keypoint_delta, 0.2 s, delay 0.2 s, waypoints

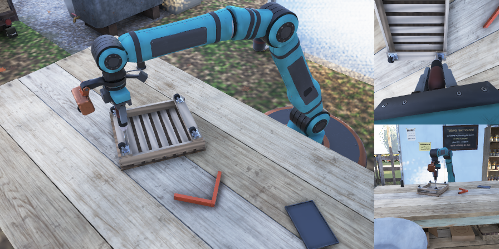R -220 684 784, 0 100 0, 51 0 -86, 30. Base. Camera 889, -1 68 73, 100 1 0

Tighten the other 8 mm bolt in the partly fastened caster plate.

R499499499516499476486499527 B500500500
